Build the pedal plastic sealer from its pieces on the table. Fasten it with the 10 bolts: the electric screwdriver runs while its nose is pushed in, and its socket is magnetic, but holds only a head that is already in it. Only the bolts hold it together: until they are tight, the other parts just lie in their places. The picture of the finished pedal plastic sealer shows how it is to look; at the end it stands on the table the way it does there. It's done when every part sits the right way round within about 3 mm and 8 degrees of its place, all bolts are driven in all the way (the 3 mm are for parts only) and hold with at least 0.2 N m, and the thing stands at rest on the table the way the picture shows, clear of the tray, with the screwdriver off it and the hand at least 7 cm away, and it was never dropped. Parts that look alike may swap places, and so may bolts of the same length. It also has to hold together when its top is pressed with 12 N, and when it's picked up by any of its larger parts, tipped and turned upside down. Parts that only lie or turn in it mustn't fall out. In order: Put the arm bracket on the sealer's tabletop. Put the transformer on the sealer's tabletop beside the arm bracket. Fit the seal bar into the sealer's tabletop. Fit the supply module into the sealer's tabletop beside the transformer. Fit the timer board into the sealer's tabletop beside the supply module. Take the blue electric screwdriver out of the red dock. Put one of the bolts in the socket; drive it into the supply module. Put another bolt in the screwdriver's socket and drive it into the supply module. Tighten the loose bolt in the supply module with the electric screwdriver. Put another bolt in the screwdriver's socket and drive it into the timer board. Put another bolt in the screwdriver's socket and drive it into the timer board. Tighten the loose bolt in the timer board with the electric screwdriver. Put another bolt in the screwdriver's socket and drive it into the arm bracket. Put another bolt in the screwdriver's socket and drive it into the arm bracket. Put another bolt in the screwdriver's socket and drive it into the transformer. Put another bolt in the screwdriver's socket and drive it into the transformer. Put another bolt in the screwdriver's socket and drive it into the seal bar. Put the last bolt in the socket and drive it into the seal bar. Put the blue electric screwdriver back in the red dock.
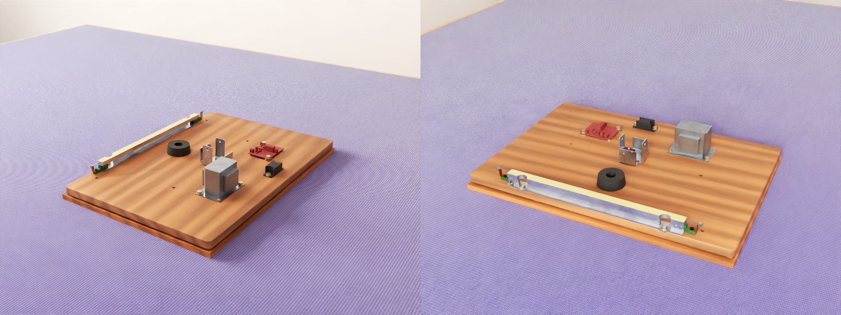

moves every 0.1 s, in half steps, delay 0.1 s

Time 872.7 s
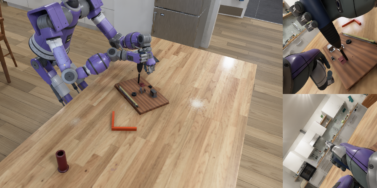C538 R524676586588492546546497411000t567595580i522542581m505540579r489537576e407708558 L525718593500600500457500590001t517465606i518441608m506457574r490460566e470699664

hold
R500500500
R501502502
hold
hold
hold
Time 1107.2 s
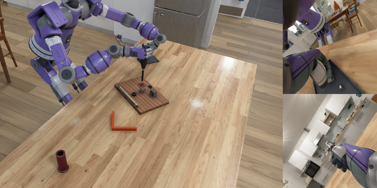C538 R528657567583492555554495416000t566595580i522540579m505537577r489535574e412694538 L519736664493600499598507517000t518461606i520448608m506456572r490460563e487671697

Lm500500497
Lm500500497r500500497
Lm500500497r500499497
Lm500500497
Lm500500497r500499498
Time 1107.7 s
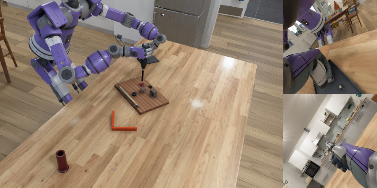C538 R528657568583492555554495416000t566595580i522540579m505537577r489535574e412694538 L519736664493600499598507517000t518461606i519448607m506456567r490459559e487671697

Lm500500497r500499498e486532489
Lm500499498
Lm500499498r500499499
Lr500499499
Lr500499499
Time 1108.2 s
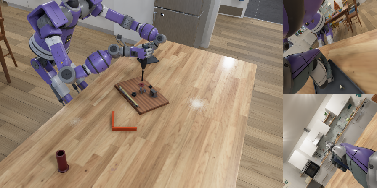C538 R528657567583492555554495416000t566595580i522540579m505537577r489535574e412694538 L519736664493600499598507517000t518461606i519448607m506455563r490457556e485675695

hold
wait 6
R500498504
R502496513498498501500 L498500501
R507492528499496503500e513494504 L498492501e502490508
R511488544501496502500e524494512 L499484498497502499500
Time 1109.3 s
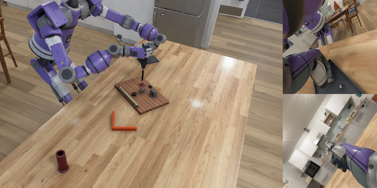C538 R528656569583492555555495417000t566595580i522540579m505537577r489535574e413694538 L519736664493600499598507517000t518461606i519448608m506455563r490457555e485674696

R514484558500496500500 L500476491495502498500e505482513
R516484571498494501500 L500472482492502497500t500496498
R518480579498492501500e542494534 L501468475488502495500e503478514
R517480581498492501500 L499468471486502494500
R516480579499492503500e541492540 L499468467481504494500
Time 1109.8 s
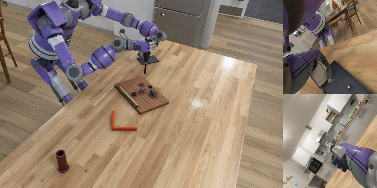C538 R532652586580491560559495420000t566595580i522540579m505537577r489535574e423693547 L519729660496600492599505515000t517461606i519448608m506455563r490457555e486669700

R513482583499492503500e541492540 L499470462481504494500
R515484582498494501500e538492543 L501470462480504492500
R517492586498494501500e536494549 L501468462480504492500
R518494583500492500500 L501466466480504492500
R517498581501492502500e530492550 L500466469480502492500
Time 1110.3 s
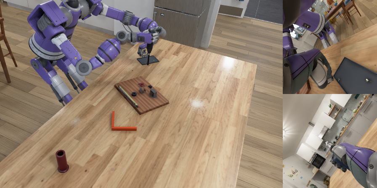C538 R536649608576492565564495424000t566595580i522539579m505537577r489535574e432692560 L520721650502597476599501511000t517461606i519448608m506455563r490457555e485669702

R517496581499492503500e531484543 L499464471479502490500
R517496586498492501500e537470533 L499462471481502489500
R517496581498494501500e538460521 L500458473481504489500
R512496572498494501500e538456512 L501456475481502489500
R509498556e530460507 L500458478481502489500
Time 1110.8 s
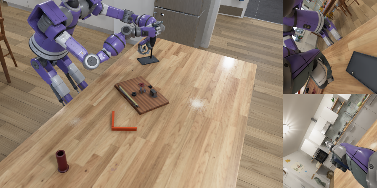C538 R541648629571492570569495428000t566595580i522539579m505537577r489535574e441685568 L520711641509591459599493508000t517461606i519448608m506455563r490457555e484667705

R504498538499496503500e522470504 L499460480483502489500
R503498523e514480502 L500456482482502487500
L499454485482502487500
Re503492496 L498450487482500487500
Re503490492 L496450488482500487500
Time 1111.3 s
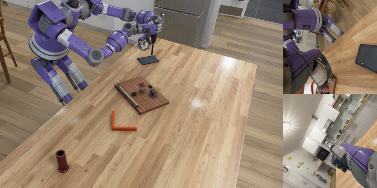C538 R542648637570492571571496430000t566595580i522539579m505537577r489535574e444681569 L520699636519582446598484509000t517461606i519448608m506455563r490457555e483665709

Re504490491 L495452491484500486500
L496452493484502486500i501505497
Re504492494 L495448496484500486500
Re504488491 L495448498486500485500
Re505486488 L492448502486500485500
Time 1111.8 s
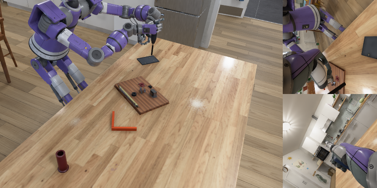C538 R542648637570492571571496430000t566595580i522539579m505537577r489535574e445679568 L519686634528570435595473512000t517461606i519448608m506455563r490457555e480661715

Re505486488 L492448502485500483500
Re504486491 L491450505485498483500
R498498501 L489452505486498482500
L488452506487500484500
L488450508487500484500
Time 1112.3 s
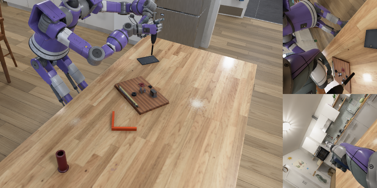C538 R542648636570492571571496430000t566595580i522539579m505537577r489535574e446677566 L517672634539557427590460517000t517461606i519448608m506455563r490457555e476657722

L489450510487498484500
L489452510486498482500
L489458510489498483500
L489462510490498485500
L490468507492498488500
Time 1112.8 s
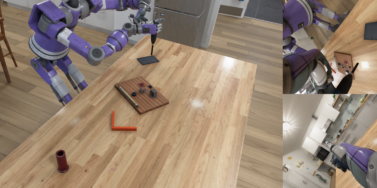C538 R542648636570492571571496430000t566595580i522539579m505537577r489535574e446677566 L515660637547542423583449523000t517461606i519448608m506455563r490457555e470652730

L492478506495500491500
L493486504496500493500
L496494502
hold
hold
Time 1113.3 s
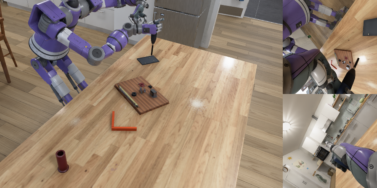C538 R542648636570492571571496430000t566595580i522539579m505537577r489535574e446677566 L514655638550536422580445526000t517461606i519448608m506455563r490457555e467649732

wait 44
Lt500497499
hold
L500504500498500501500
L500510500496498502500
L500518500495498503500t500496498
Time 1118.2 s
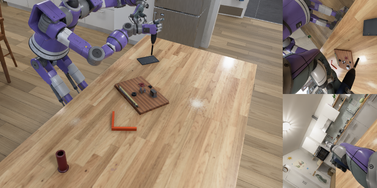C538 R542648636570492571571496430000t566595580i522539579m505537577r489535574e446677566 L514656638550536421580446526000t517461606i519448608m506455562r490457555e467649733

L498526501491496505500
L499530503489496505500
L499532503489496505500
L500530500489496505500
L500530500489496505500
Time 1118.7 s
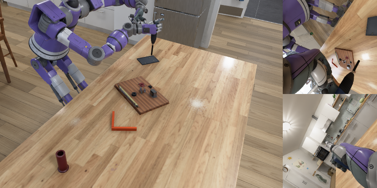C538 R542648636570492571571496430000t566595580i522539579m505537577r489535574e446677566 L514662638551532420581452533000t517461606i519448608m506455562r490457555e462646737

L498530501489496505500
L496528502491496505500
L496528502492496506500
L498526501492498506500
L501526502491498505500
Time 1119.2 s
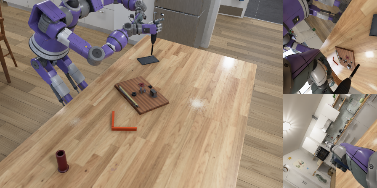C538 R542648636570492571571496430000t566595580i522539579m505537577r489535574e446677566 L513670638553528420582459540000t517461606i519448608m506455562r490457555e459643739

L500524500493496504500
L500524500493496504500
L499522498491498505500e496512502
Re501498497 L499524498491498505500e496526500
L498522496493496504500e496538500
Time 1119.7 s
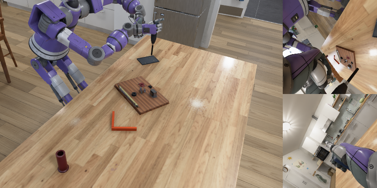C538 R542649636570492571571496430000t566595580i522539579m505537577r489535574e446679566 L513676638554524419583466545000t517461606i519448608m506455562r490457555e458645739

R500492500499500498500e497486499 L502516495493496504500
L500526491492496506500
L503514487492496502500e496542493
L498526487493496504500
L499518485493498504500
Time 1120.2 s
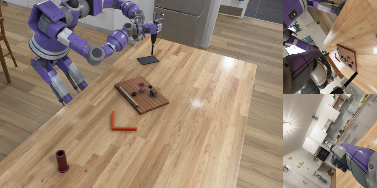C538 R542649636570492571571496430000t566595580i522539579m505537577r489535574e446678566 L514681636556520419582472550000t517461606i519448608m506455562r490457555e457656738

L501516484491498505500e498546487
L503516483491496505500
L503516483493496504500e496548484
L502516479493496504500
L502516477492496506500
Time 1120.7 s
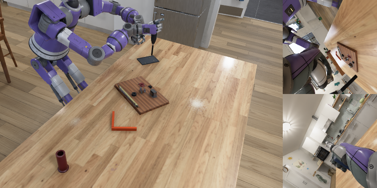C538 R542649636570492571571496430000t566595580i522539579m505537577r489535574e446677566 L514685631557516420582479554000t517461606i519448608m506455562r490457555e456668734

L503516476492498506500e497548477
L504516473491498505500e496558471
L504516473491496505500e493560468
L504514473491496505500e493554468
L504514473491496505500
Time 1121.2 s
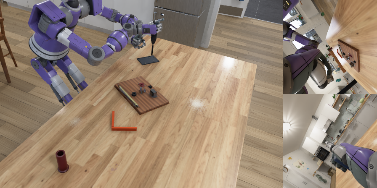C538 R542649636570492571571496430000t566595580i522539579m505537577r489535574e446677566 L515690625559513420581487557000t517461606i519448608m506455562r490457555e455681727

L503514471491496505500
L503514471491496505500
L504516469491496505500
L507516470493496504500t500497499
L507516470493496504500
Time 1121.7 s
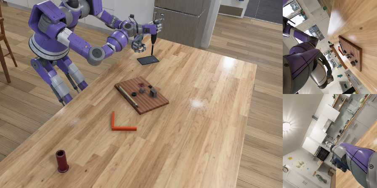C538 R542649636570492571571496430000t566595580i522539579m505537577r489535574e446677566 L517693617561509421579495561000t517461606i519448608m506455562r490457555e455690719

L508514471493498504500
L509514473493498504500
L510514472495498503500
L512512471497498504500
L517510471496498502500
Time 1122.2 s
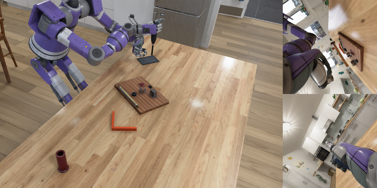C538 R542649636570492571571496430000t566595580i522539579m505537577r489535574e446677566 L519697610562507422578501562000t517461606i519448608m506455562r490457555e457695712

L519510475
L519510472
L521510471
L523510470
L523508470
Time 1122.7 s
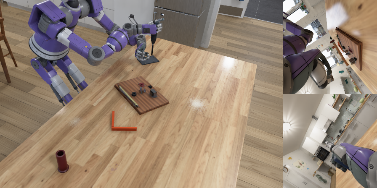C538 R542649636570492571571496430000t566595580i522539579m505537577r489535574e446677566 L524700602563506422578502563000t517461606i519448608m506455562r490457555e460698703

L520506474
L515504481
L507502487
hold
hold
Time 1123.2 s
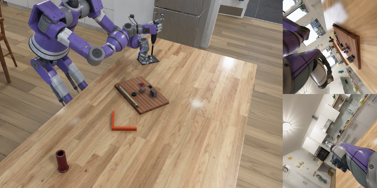C538 R542649636570492571571496430000t566595580i522539579m505537577r489535574e446677566 L528701597563506422578502563000t517461606i519448608m506455562r490457555e463699698

hold
hold
hold
hold
hold
hold
hold
L500500500
Li501505496
hold
L500500500
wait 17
L499502503501498502500
L497504508501494502500
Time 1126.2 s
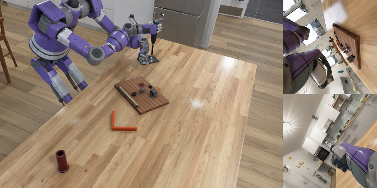C538 R542649636570492571571496430000t566595580i522539579m505537577r489535574e446677566 L528701597563507423577502563000t517461606i519448608m506455562r490457555e463699698

L489506514501490502500
L482508518501488502500
L477510521501488502500e474500536
L476512519501486502500
L477512521501486502500
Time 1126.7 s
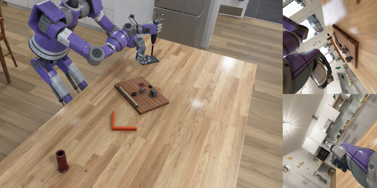C538 R542649636570492571571496430000t566595580i522539579m505537577r489535574e446678566 L525703602571508430570503571000t517461606i519448608m506455562r490457555e457699705

L477510521501486502500
L482510523501486502500
L486510521501484502500
L491508518501486502500
L495506516501486502500
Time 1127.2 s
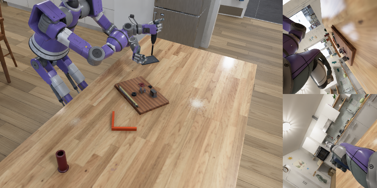C538 R542648636570492571571496430000t566595580i522539579m505537577r489535574e446677566 L521706608579510440560503580000t517461606i519448608m506455562r490457555e451698712

L499504516501488502500
L502504517502488504500
L506502515501488502500
L507502514501488502500
L508504512501488502500e520470521
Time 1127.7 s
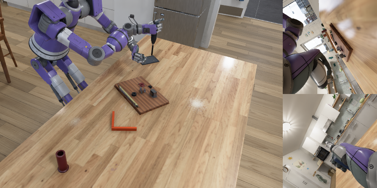C538 R542649636570492571571496430000t566595580i522539579m505537577r489535574e446678566 L522707612585513449551504586000t517461606i519448608m506455562r490457555e451695717

L511502512501488502500
L513500512501490502500
L512500510501490502500
L512500510501490502500
L513502516501490502500e534450514
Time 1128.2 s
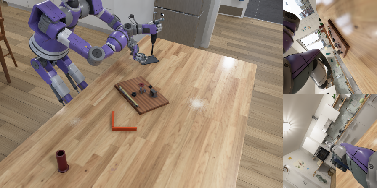C538 R542648636570492571571496430000t566595580i522539579m505537577r489535574e446677566 L525707615589514458542504591000t517461606i519448608m506455562r490457555e460683722

L510502515501492502500
L512502514501492502500
L511502512501490502500
L513502512501490502500
L512502510501490502500
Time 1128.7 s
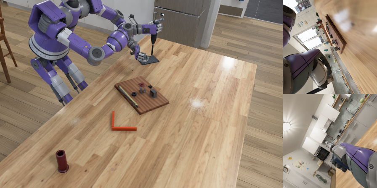C538 R542649636570492571571496430000t566595580i522539579m505537577r489535574e446677566 L528708619592516465535504594000t517461606i519448608m506455562r490457555e464677723

L513502512504490503500
L514500515503488501500
L514500515501488502500
L514500513501488502500
L513498512501488502500
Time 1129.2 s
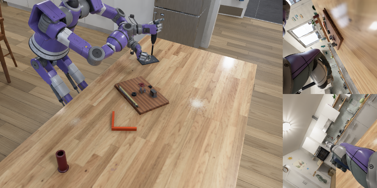C538 R542649636570492571571496430000t566595580i522539579m505537577r489535574e446677566 L532708623595518475525503597000t517461606i519448608m506455562r490457555e466674723

L510496511501490502500
L507496510501492502500
L505492506
L501490502
L500488500
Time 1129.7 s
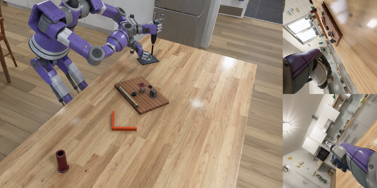C538 R542649636570492571571496430000t566595580i522539579m505537577r489535574e446677566 L534707625596519481519502598000t517461606i519448608m506455562r490457555e467672724

L500490500
L500492500
L497496499
hold
hold
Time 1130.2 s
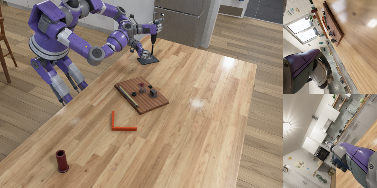C538 R542649636570492571571496430000t566595580i522539579m505537577r489535574e446677566 L534705625596519481519502598000t517461606i519448608m506455562r490457555e467671724

hold
hold
hold
L500500500
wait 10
L500498500
L500496500
L500494500
L500494500
L502496499
